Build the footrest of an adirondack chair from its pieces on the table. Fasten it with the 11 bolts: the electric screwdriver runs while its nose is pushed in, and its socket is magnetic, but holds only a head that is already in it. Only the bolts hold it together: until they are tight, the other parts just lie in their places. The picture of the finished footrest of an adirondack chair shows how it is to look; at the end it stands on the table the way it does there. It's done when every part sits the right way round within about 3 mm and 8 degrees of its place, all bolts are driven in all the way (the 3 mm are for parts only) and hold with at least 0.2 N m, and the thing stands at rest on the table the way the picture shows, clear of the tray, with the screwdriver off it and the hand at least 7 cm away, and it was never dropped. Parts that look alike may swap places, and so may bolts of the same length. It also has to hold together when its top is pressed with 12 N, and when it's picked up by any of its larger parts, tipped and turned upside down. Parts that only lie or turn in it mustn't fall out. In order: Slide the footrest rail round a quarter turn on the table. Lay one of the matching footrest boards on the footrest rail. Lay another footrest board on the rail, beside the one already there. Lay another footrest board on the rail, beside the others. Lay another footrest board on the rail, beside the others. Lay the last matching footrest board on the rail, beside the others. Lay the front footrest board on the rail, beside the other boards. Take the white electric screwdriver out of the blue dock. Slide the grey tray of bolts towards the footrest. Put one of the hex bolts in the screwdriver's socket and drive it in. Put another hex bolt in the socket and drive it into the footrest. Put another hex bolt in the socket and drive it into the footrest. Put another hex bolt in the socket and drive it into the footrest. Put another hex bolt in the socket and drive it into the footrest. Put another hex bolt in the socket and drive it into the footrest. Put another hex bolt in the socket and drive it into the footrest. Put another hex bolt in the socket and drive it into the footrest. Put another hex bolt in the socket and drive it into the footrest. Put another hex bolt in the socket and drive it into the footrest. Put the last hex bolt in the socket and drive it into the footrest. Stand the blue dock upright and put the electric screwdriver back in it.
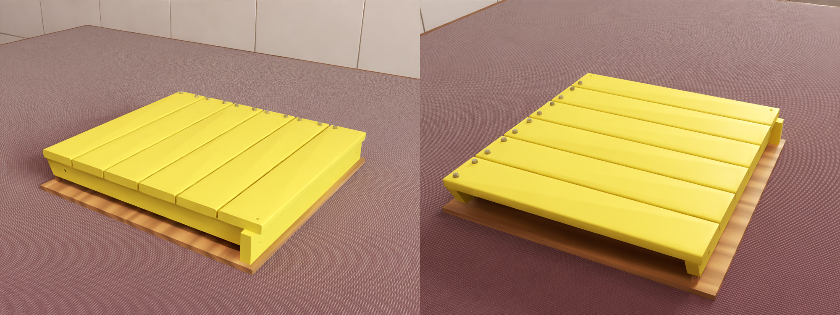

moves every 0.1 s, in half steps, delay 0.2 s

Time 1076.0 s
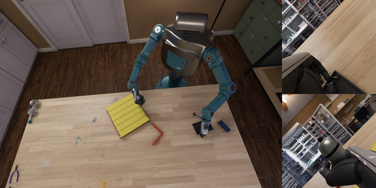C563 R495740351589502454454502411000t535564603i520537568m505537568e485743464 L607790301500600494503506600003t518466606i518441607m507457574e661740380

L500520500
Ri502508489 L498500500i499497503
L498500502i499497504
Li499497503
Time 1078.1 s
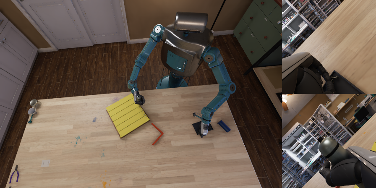C563 R496740351589502454454502411000t535564603i520537569m506537568e485743464 L607790301500600494503506600000t518461605i519446605m507457568e660741380

Ri501508488 Li499496504
Li499495503
Li499495503
Li499494504
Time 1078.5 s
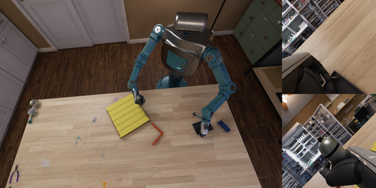C563 R496740352589502454454502411000t535564603i520537568m506537568e485743464 L607790301500600493503507600000t518463607i519446607m507457574e661741380

hold
Li499493504
Ri502508489
Li498493504
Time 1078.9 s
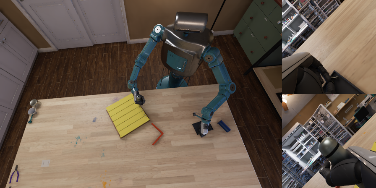C563 R495740352589502454454502411000t535564603i520537568m506537568e485743464 L607790302500600493503507600000t518463607i519445607m507457574e661741380

L500504498i498492504
L501506504
L502508508i498492504
Ri501508489 L500508512
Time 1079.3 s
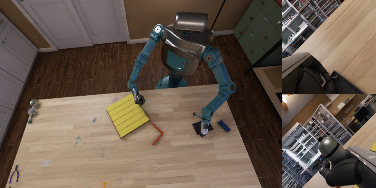C563 R495740352589502454454502411000t535564603i520537568m506537568e485743464 L607790302500600493503507600000t518463607i519444608m507457574e661741380

Rm499509489 L501508514
L503510516
L503510514i500499501
Li500501500
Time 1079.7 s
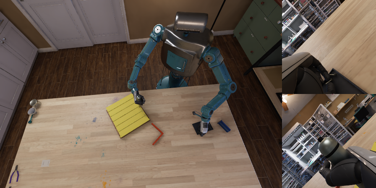C563 R495740351589502454454502411000t535564603i520537568m505537568e485743464 L607790305500600493503507600001t518463607i518438610m507457574e663741381

Li500503500
Li500504500
L500508502t500498500i501506499
Rm500510489 Li501507499
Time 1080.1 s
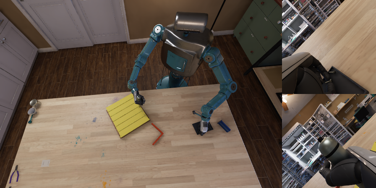C563 R496740351589502454454502411000t535564603i520537568m505537568e485743464 L607790306500600493502507600000t518463607i518440609m507457574e663741382

Li501506499
Lt500503499i500501499
Ri500508489 L500508500t500500498i500502498m500500499
Lt501498498i501503498m500500497
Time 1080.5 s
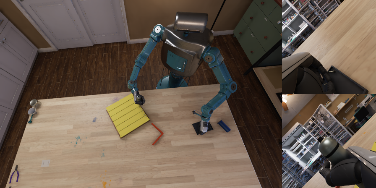C563 R495740351589502454454502411000t535564603i520537568m505537568e485743464 L607790306500600493503507600000t518462606i519445608m507457574e663741382

Lt500497499
Ri501508489 L498506500t500497499i500503499m500500497
Rm500510490 L498508500i500503499m500500497
L500508500502500500500m500500497
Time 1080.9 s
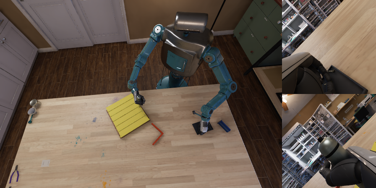C563 R496740351589502454454502411000t535564603i520537568m505537568e485743464 L607791306500600493503507600000t518462605i519446607m507456571e663741382

L500508500t501497499m500500497
Lm500500497
Lm500500497
L500510500m500500497
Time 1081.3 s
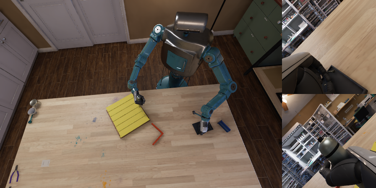C563 R495740351589502454454502411000t535564603i520537568m505537568e485743464 L607791306500600494502506600000t518462605i519446607m507456567e663741382

Lm500500497
Lm500499498
Lm500499498
hold
hold
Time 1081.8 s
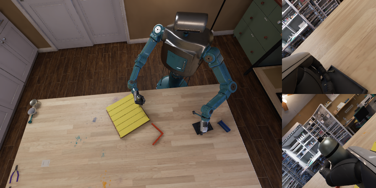C563 R495740352589502454454502411000t535564603i520537568m505537568e485743464 L607791306500600494502506600000t518462605i519446607m507455563e663741382

Ri502508489
hold
hold
hold
Ri501508489 Le458570542
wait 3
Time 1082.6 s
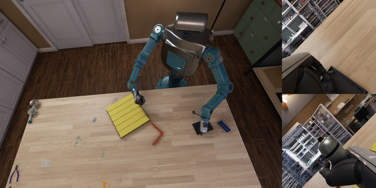C563 R495740351589502454454502411000t535564603i520537568m505537568e485743464 L607791306499600494503506600000t518462605i519446607m507455563e658749387

L500508502t500498500
Rm500509489 Lt500499500i500501500
Lt500501500i500499500
L500508500t500502500i500498500
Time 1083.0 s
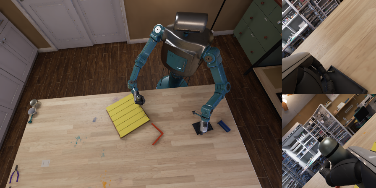C563 R495740351589502454454502411000t535564603i520537568m505537568e485743464 L607791306500600494502506600000t518461605i519447606m507455562e658749387

Lt500503500i500498500
hold
Li499498501
Lt500502502
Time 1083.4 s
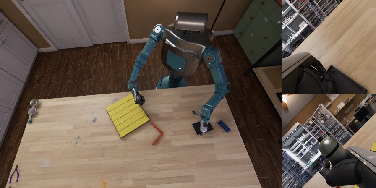C563 R495740351589502454454502411000t535564603i520537568m506537568e485743464 L607791306500600494502506600000t518462604i519446605m507455562e658749387

Lt500502502i499497502
L502506500
Ri500508489 L506506501t499503502i499497502
L508508500
L510508498
L508508498
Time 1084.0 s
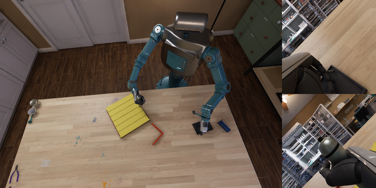C563 R495740352589502454454502411000t535564603i520537568m506537568e485743464 L607791306500600494503506600000t518463604i519445606m507455562e658749387

Lt499500503i499498502m499501512
Lt500500501i500500501m499501511
Ri501508489 Lt500498500i500502500m500500506
Lt500497499i501504499m500500497
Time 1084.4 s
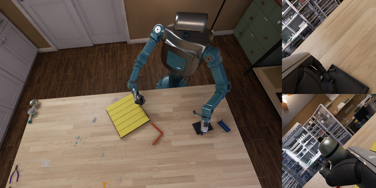C563 R495740352589502454454502411000t535564603i520537568m505537568e485743464 L608791306500600494503506600000t518463605i519444607m506457569e659749387

Lt500497499m500500497
Rm500510490 Li500501500m500500497
Lt500499500m500500497
L500510500t500500501m500500497
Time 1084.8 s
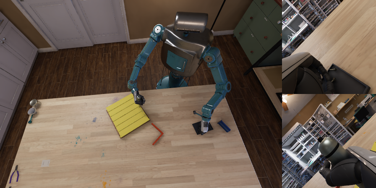C563 R496740351589502454454502411000t535564603i520537568m506537568e485743464 L608791306500600494503506600000t518461604i519447606m506457569e659749387

Lt500501501i500499501m500499499
L502510500m500500501
Ri502508489 Lm500500503
hold
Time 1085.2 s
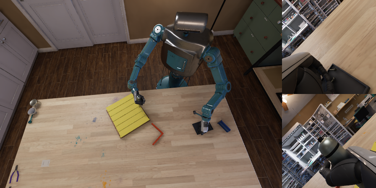C563 R495740352589502454454502411000t535564603i520537568m506537568e485743464 L608791306500600494503506600000t518461604i519447606m506456567e659749387

Lt499502502m500500503
Li499498502e463542526
Lm500500502
Lt500502501m500500502
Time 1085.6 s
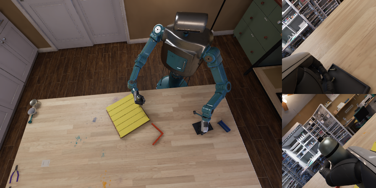C563 R495740352589502454454502411000t535564603i520537568m506537568e485743464 L609791306500600493503507600000t518461605i519447606m506456570e656752389

Li499497501
Ri501508490 Lt500500501i500500501
Lt500498500i500502500m500500499
Lt500497499i500503499m500500497
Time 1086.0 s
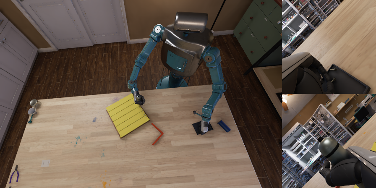C563 R495740352589502454454502411000t535564603i520537568m506537568e485743464 L608791306500600493503507600000t518461605i519447606m506457572e654754390

Lm500500497
Lm500500497
Lm500500497
Ri500508489 L500508500m500500497
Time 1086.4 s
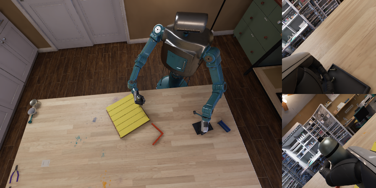C563 R495740352589502454454502411000t535564603i520537569m506537568e485743464 L608791306500600493503507600000t518461604i519447606m507457569e654754390

Lm500500497
L500510500m500500497
hold
Lm500499498
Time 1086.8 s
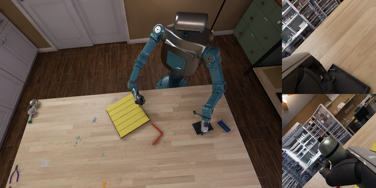C563 R496740351589502454454502411000t535564603i520537569m506537568e485743464 L608791306500600493503507600000t518461604i519447606m507456565e654754390

Ri501508489
Lm500499499
Rm499509489 Le485512507
hold
hold
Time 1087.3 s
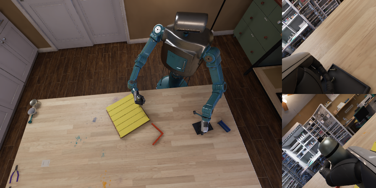C563 R495740352589502454454502411000t535564603i520537569m505537568e485743464 L608791306500600493503507600000t518461604i519447606m507455563e653755391

hold
hold
Rm500509489
hold
Ri502508489
hold
hold
hold
Ri501508489
hold
Rm500510490
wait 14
Ri500508489
hold
Rm501509489
Ri501508489
hold
hold
Rm500509489
hold
hold
hold
Rm499509489
hold
hold
hold
hold
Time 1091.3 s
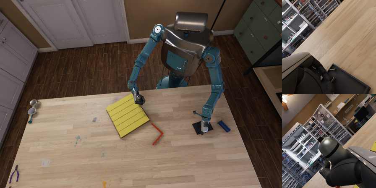C563 R496740352589502454454502411000t535564603i520537568m505537568e485743464 L608791306500600493502507600000t518461604i519447606m507455563e653755391

R498508500502500500500 L500506500
R500502502502500502500 L500502502
R500496500i502508489 L500494500
R498494500 L500484500t501497500
R498486500 L500470500
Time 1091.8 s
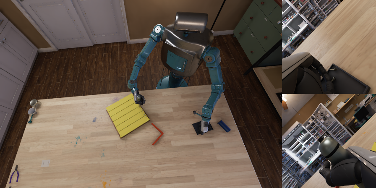C563 R496739351589504455454503411000t535564603i520537568m505537568e484742464 L609791306500600494502506600000t518461605i519447607m507455563e653755391

R498476502 L498460502i501503499
R503466505498498500500 L492456512501506506500i501504498
R510470510498496500500i501508489m501510490 L485458524504512511500
R518470517495490497500 L476466540508518519500t500497499
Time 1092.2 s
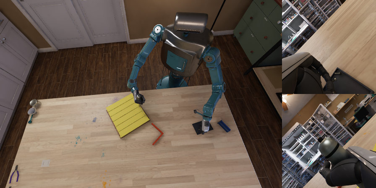C563 R496735352589502455455502411000t535564603i520537568m505536567e483741465 L608783307498600494504506600000t518460605i519447607m507455563e654754390

R524472526491484494500 L468474552512524526500
R532478536488480490500 L461488565515530532500
R542482542485476489500 L452498573516534536500
R546486545483472489500 L449502580516536539500
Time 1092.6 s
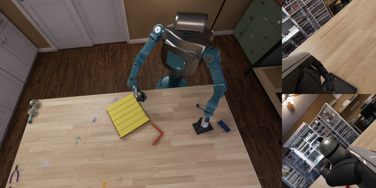C563 R501729357593495464464499407000t535564603i520537568m506537568e483743467 L600777318481598503520500598000t518460606i519447607m507455563e658754394

R549486549483472487500 L449502580519538541500
R551486549483472487500 L449500578524536538500
R549488549483470487500e521518502 L448498576528534535500
R551488549481470488500 L451496569535532531500
